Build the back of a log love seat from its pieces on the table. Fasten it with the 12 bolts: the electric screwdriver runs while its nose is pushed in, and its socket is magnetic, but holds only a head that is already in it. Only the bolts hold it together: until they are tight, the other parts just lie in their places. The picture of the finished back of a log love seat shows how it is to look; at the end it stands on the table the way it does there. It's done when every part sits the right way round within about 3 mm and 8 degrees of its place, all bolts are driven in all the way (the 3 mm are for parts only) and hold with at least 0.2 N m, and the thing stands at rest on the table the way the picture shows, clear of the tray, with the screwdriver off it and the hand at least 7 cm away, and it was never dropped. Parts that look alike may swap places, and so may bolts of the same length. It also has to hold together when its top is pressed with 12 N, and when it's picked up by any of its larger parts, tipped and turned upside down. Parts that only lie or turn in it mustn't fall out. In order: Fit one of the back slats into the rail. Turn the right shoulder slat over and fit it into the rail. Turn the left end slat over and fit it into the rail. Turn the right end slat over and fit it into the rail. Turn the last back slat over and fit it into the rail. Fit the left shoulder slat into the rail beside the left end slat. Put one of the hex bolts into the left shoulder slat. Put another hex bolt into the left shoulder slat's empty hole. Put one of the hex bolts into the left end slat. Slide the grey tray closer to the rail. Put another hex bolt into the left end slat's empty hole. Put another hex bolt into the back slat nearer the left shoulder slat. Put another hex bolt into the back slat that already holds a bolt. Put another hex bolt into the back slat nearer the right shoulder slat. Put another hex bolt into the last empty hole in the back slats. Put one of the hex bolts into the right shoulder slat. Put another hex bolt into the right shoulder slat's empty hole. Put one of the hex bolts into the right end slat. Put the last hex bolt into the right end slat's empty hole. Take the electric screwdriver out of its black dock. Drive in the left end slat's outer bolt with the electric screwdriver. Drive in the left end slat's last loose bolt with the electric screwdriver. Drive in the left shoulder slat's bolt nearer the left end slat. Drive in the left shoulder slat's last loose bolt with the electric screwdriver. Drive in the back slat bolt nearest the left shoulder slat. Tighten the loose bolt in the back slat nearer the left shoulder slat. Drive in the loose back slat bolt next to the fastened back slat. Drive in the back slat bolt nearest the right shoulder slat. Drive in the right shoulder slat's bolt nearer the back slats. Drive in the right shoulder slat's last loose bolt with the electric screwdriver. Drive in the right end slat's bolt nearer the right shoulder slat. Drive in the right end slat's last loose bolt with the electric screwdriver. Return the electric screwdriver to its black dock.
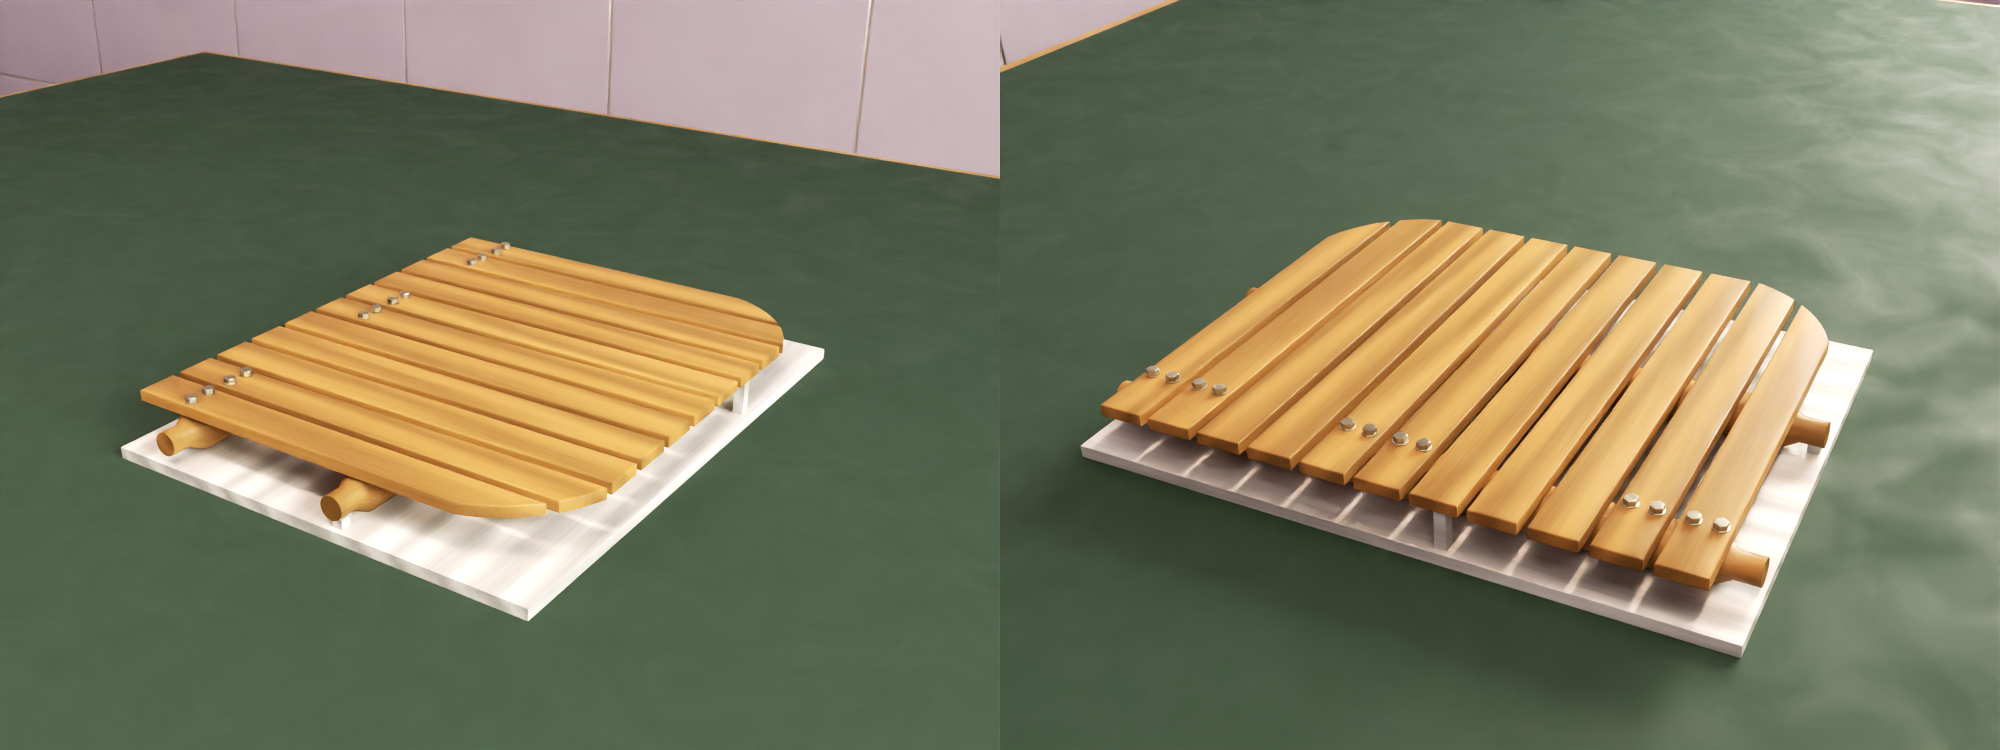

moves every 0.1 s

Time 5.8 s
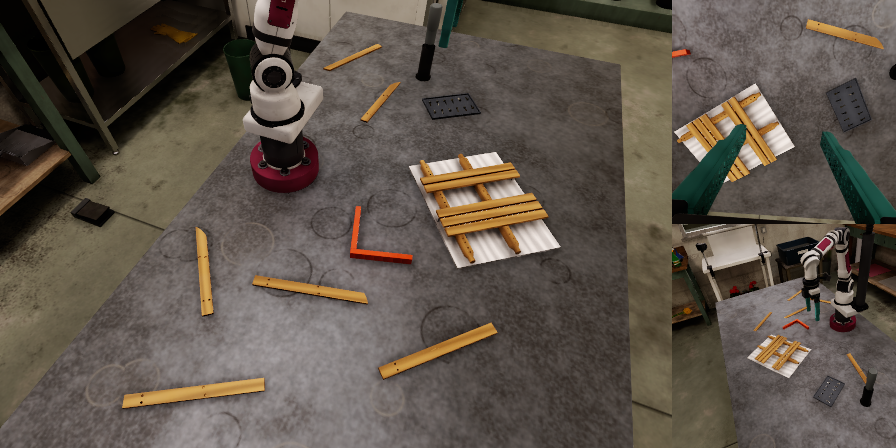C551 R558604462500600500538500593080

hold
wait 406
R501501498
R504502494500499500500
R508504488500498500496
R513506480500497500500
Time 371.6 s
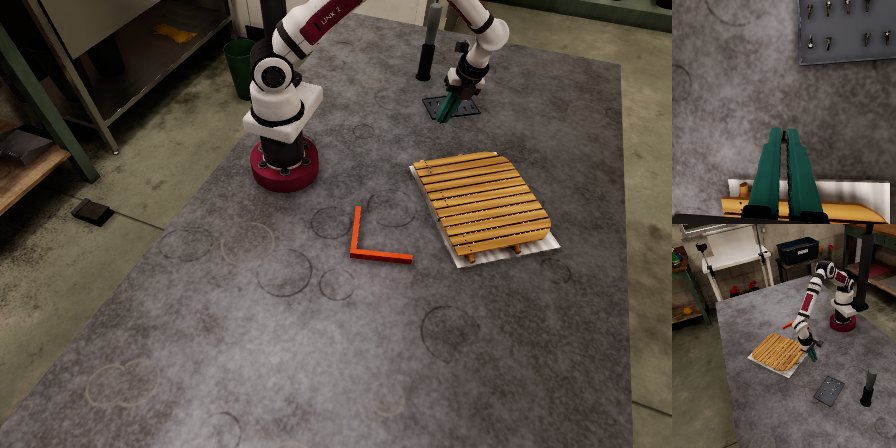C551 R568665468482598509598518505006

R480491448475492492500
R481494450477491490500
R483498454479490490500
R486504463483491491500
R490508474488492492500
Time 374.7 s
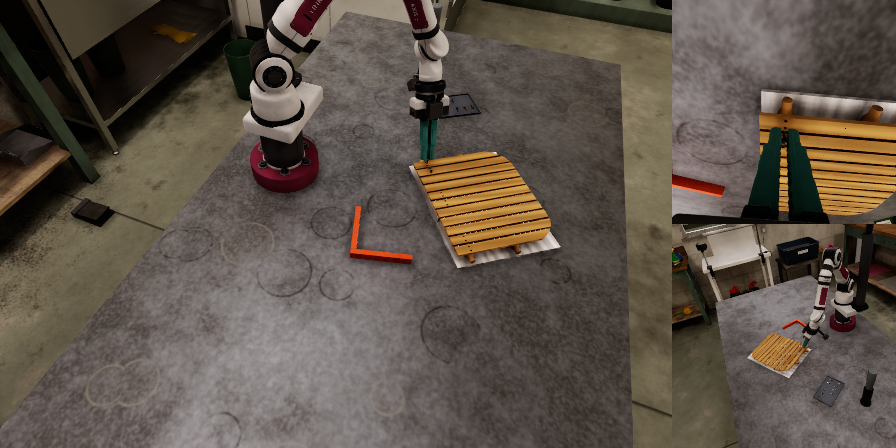C551 R556670439508593464598500522006

R500503499
R500502499
R500502499
R501502500
R500502500
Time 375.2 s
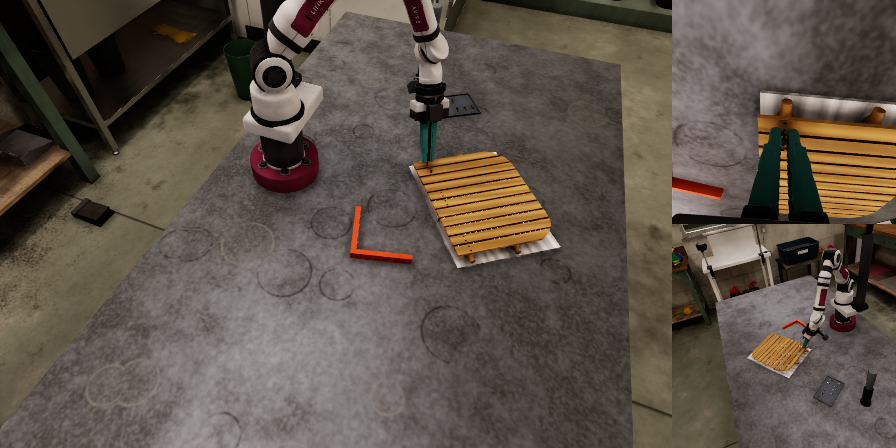C551 R557671439508593464598500522006

R500502500
R500502500
hold
R500501500
hold
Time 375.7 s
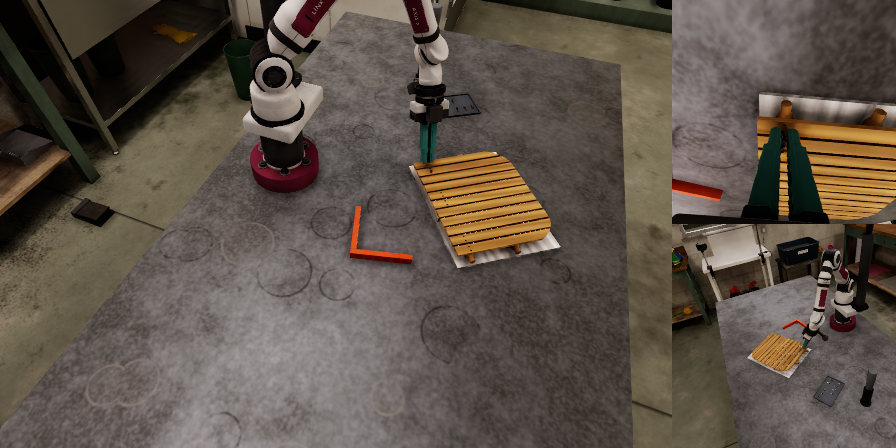C551 R557672439508593464598500522006

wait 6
R500501501
hold
R500501500
hold
hold
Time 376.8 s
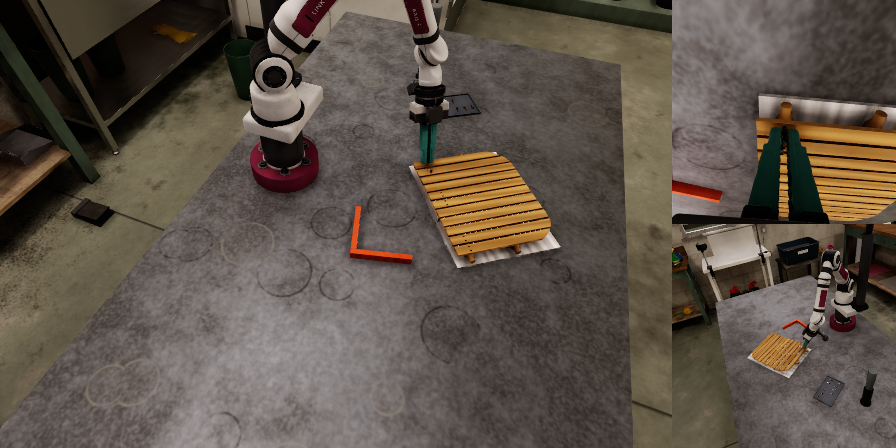C551 R557672439508593464598500522006

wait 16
R500500499
hold
hold
hold
hold
hold
hold
hold
hold
hold
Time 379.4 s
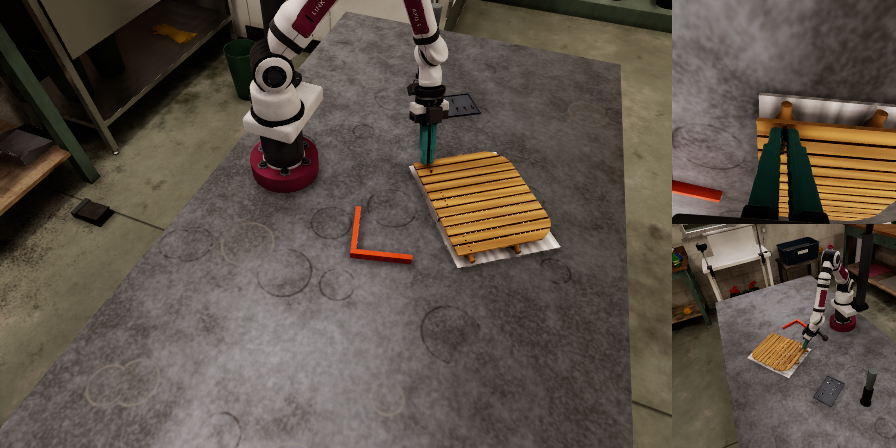C551 R557672439508593464598500522006

hold
hold
hold
hold
hold
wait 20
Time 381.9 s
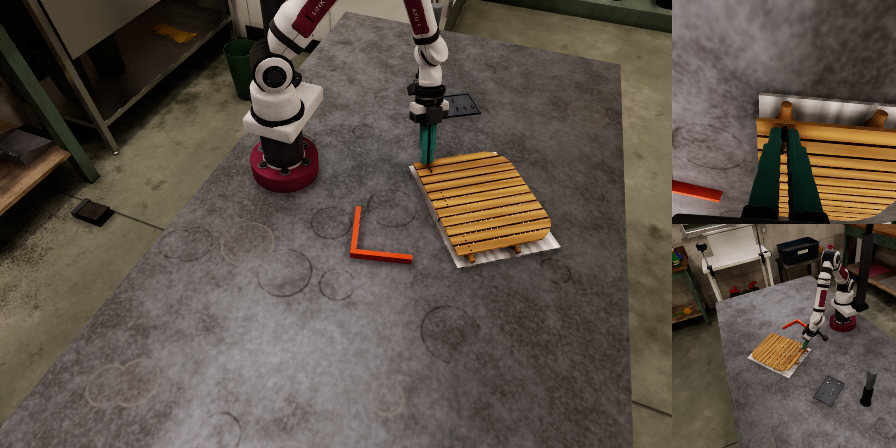C551 R557672439508593464598500522006

hold
hold
hold
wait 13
R500500500500500500514
R500500500500500500508
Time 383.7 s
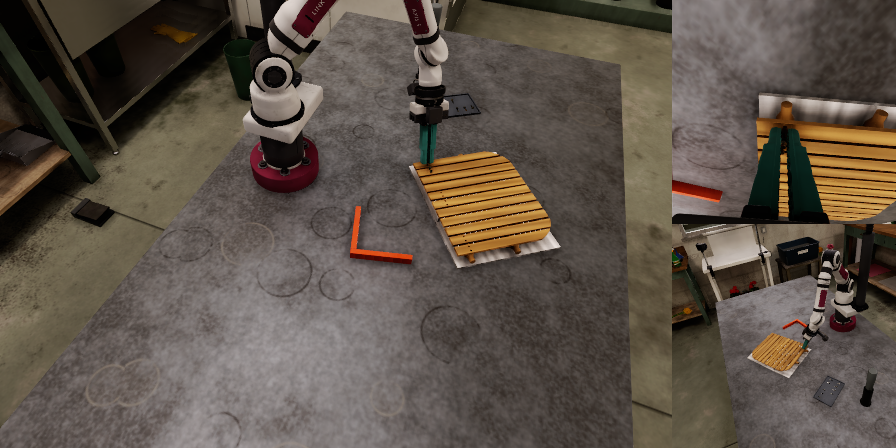C551 R557672439508593464598500522013

hold
hold
hold
R500499500
R500496500
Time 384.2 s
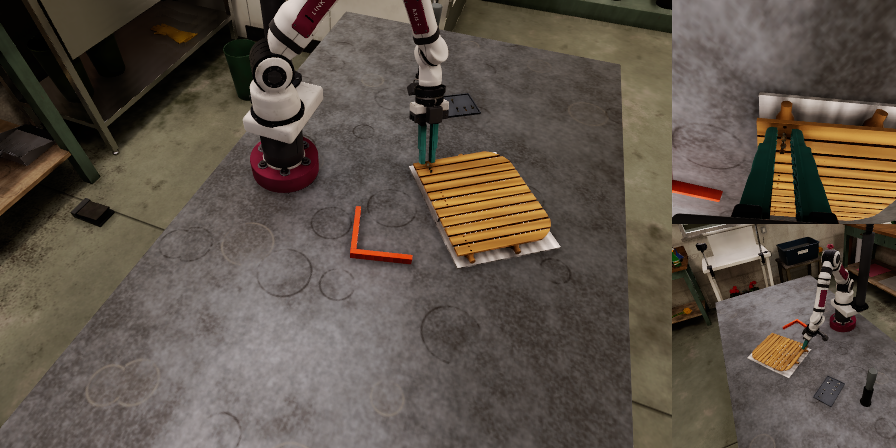C551 R557672439508593464598500522014

R503493502500498500500
R507490506500496501505
R512489511500493503500
R519490517500489504504
R525493525500484505500
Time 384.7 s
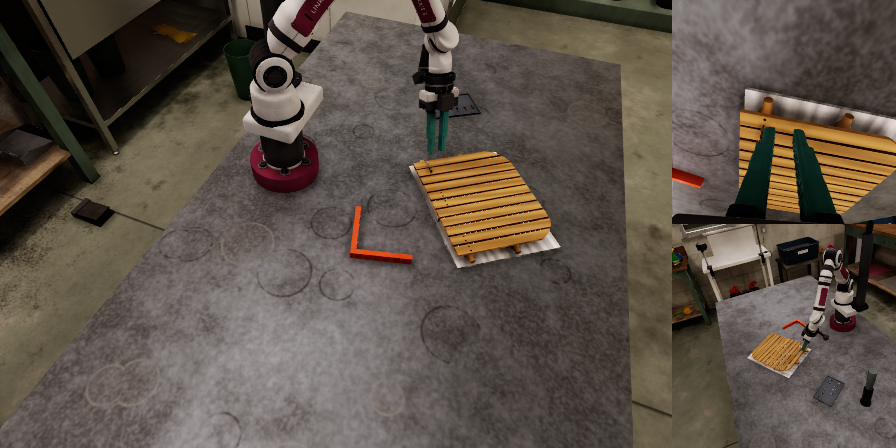C551 R562667443508593465595504532019

R528497533500480507500
R529500539501477508500
R529503542503476508504
R526503544504475508500
R522503548504475508505
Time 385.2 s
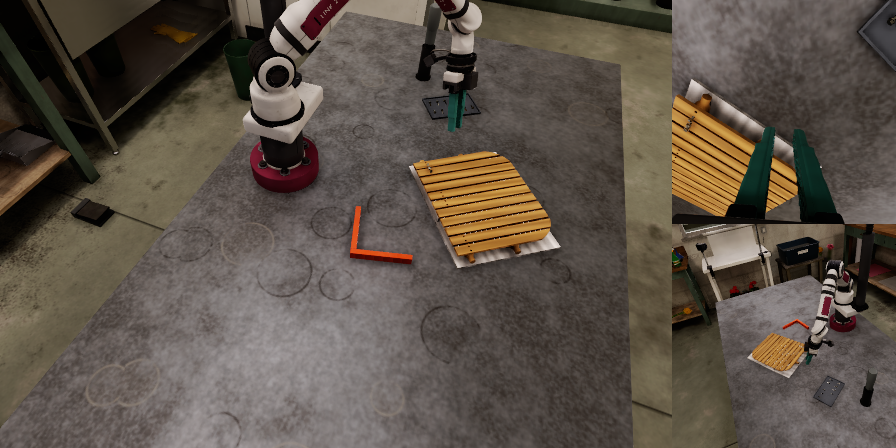C551 R578667467507596471568516572023

R518503551505474508500
R514502553507473508500
R510502554508473507500
R507502554508473506500
R504503553508473506500
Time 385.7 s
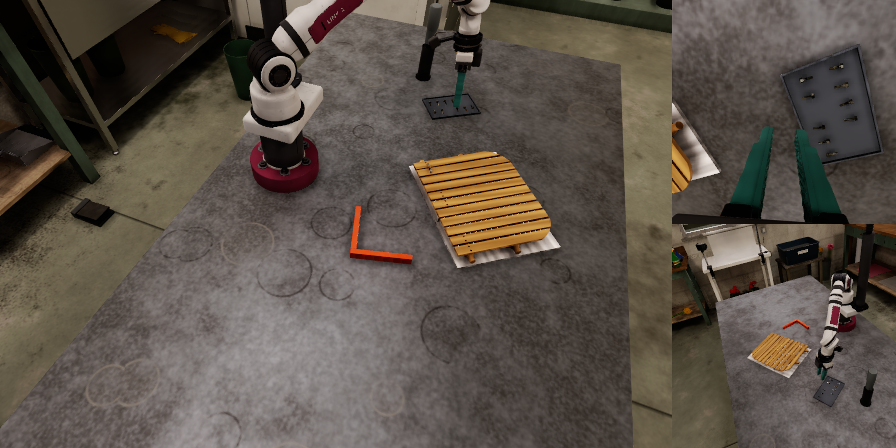C551 R584668496504599485523513596023

R501502554509473506504
R498504549509476505500
R497508541508479503500
R497511531506484502497
R498512520505490501500
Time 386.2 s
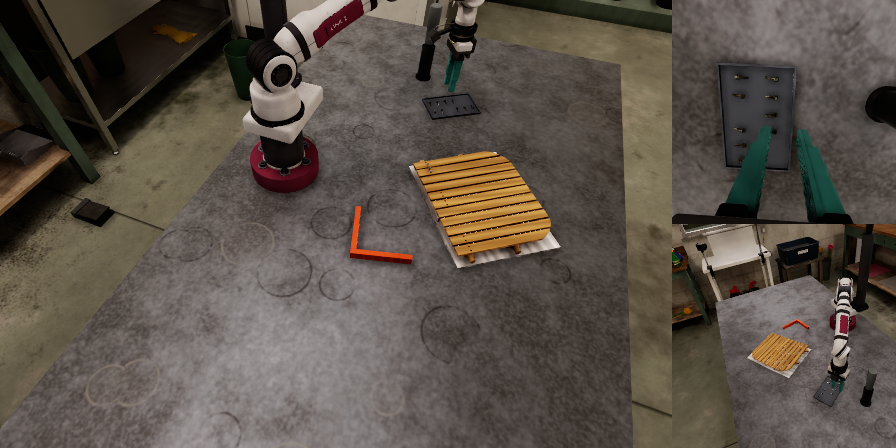C551 R582672518500600498484502599027

R499511511503495501500
R500510504
R501507500
hold
hold
hold
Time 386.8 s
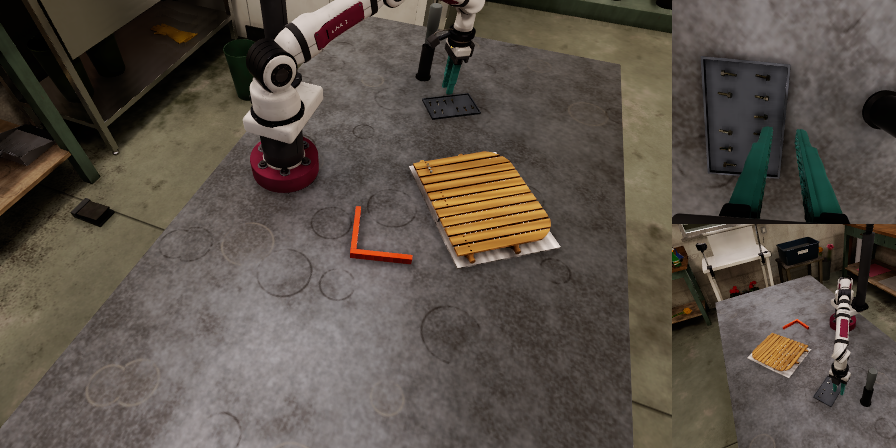C551 R582675519499600500481500598024

hold
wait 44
R500500500500499500497
R500501500500499500508
R500503500
R500505500
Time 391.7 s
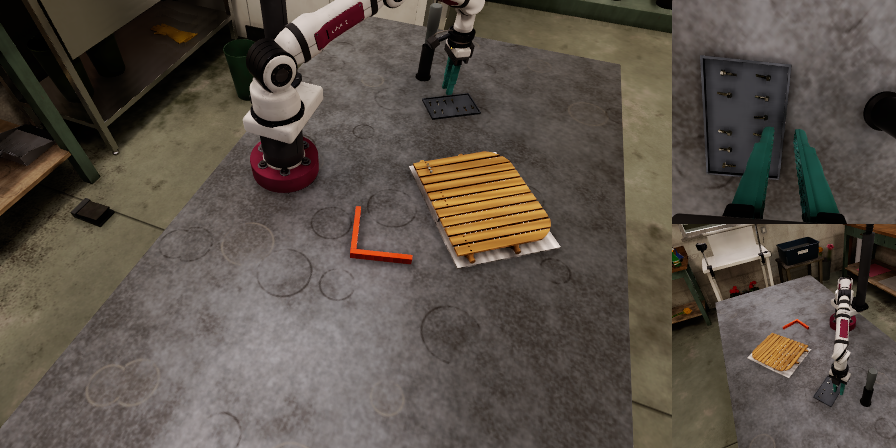C551 R582676519499600500481500598021

R501506500500501500497
R501507500
R501507500
R500507500500499499496
R500506499500499499497
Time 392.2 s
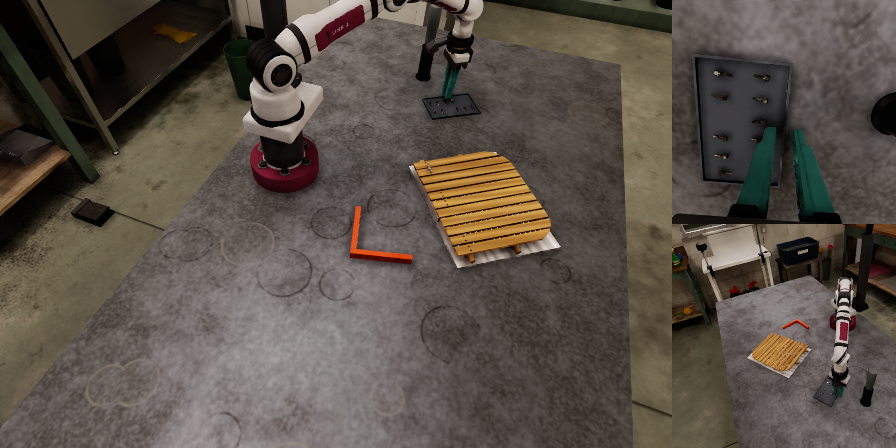C551 R582680519500600500481500598017

R500504499500500500500
R500503500500500500497
R500502500
R500501500500500500497
hold
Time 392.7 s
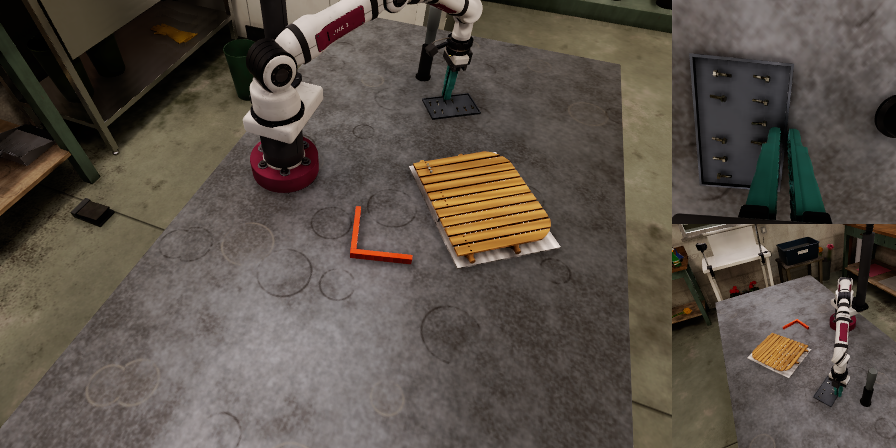C551 R582681519500600500481500598008

R500500500500500500497
hold
hold
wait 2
R500500500500500500496
hold
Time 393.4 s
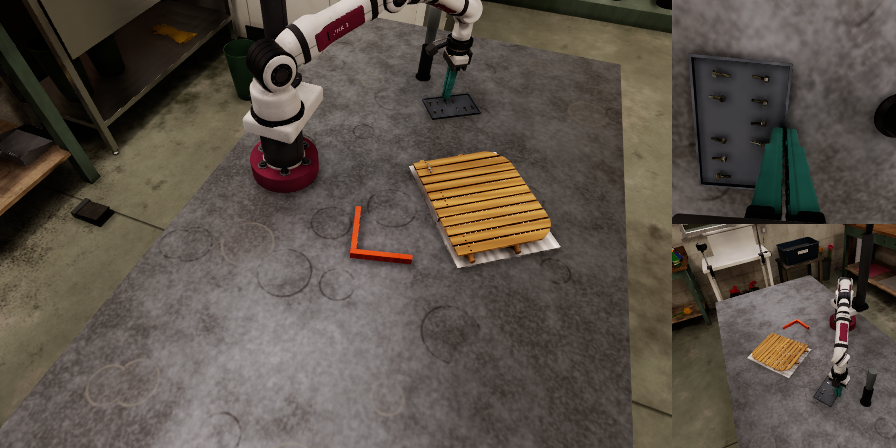C551 R582681519500600500481500598003

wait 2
R498501499500499500500
R496501498500498500500
R490501496500496500500
R483501494500493501500
R475502492499491502500
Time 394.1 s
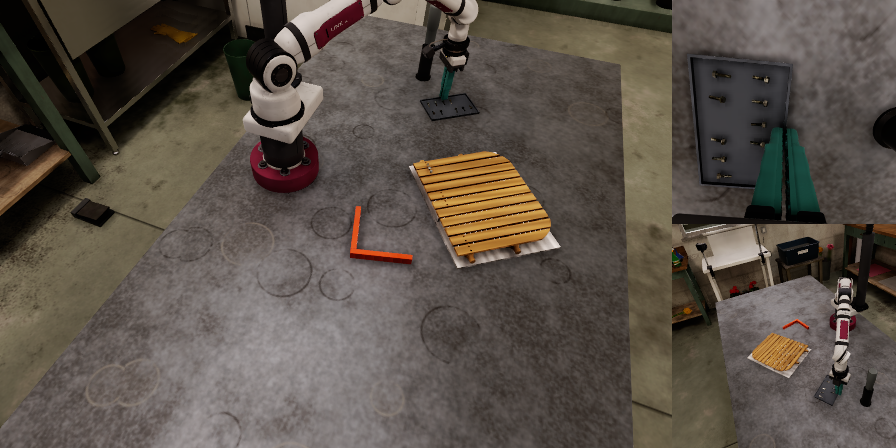C551 R580681518501600501476499597003

R468502489499489502500
R463503485500487502500
R460503481499486502500
R461503479498485503500
R462503476497486503500
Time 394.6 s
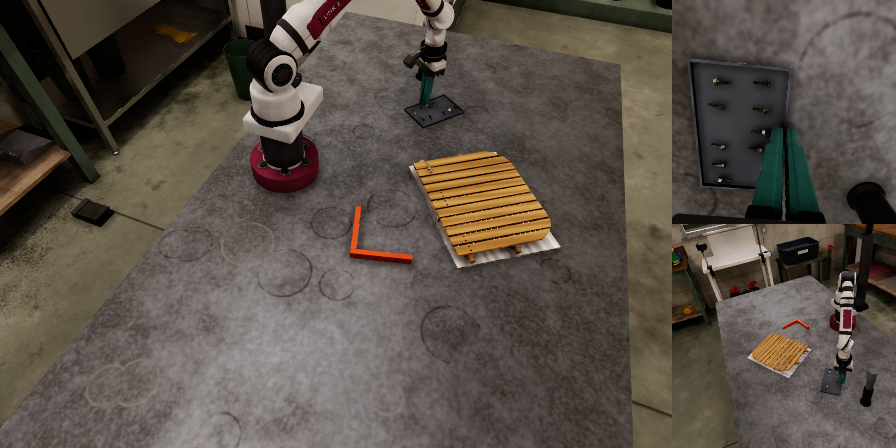C551 R563681511502600502449500586003

R467503477498488503500
R472503480498490504500
R479503485498493503500
R486502490498495502500
R491502493
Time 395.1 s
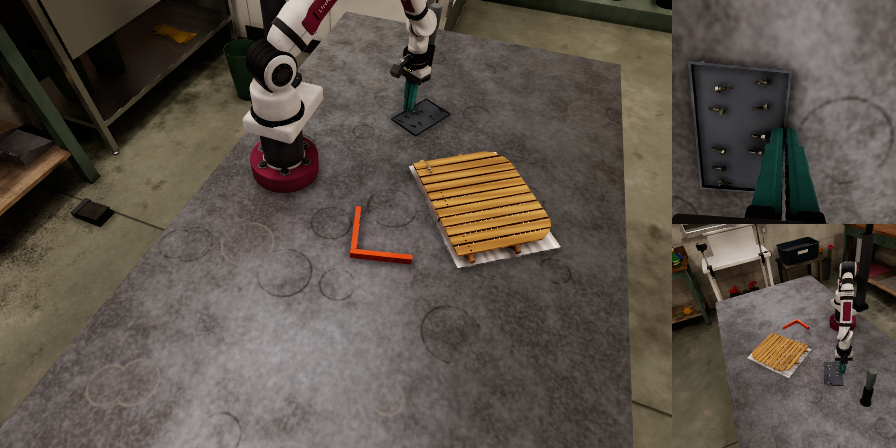C551 R552681503501600501435500576003

R495502496499499502500
R497502498
hold
hold
hold
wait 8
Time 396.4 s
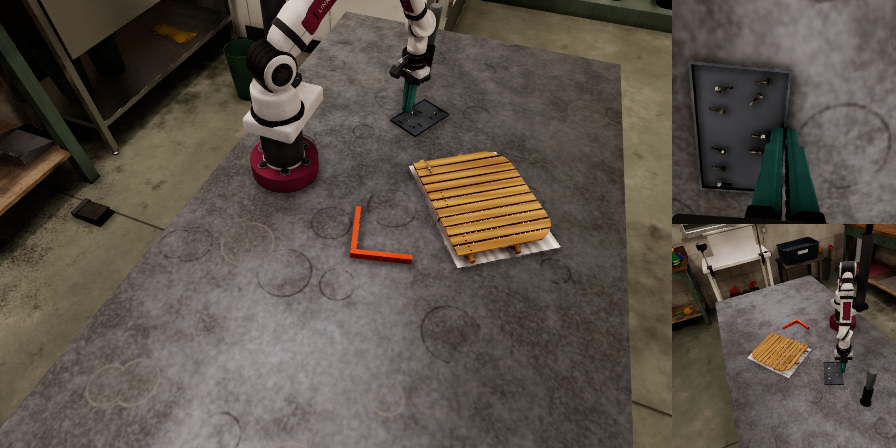C551 R551681502501600501434500575003

hold
hold
hold
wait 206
R498502499499500501514
R498502499499500501506
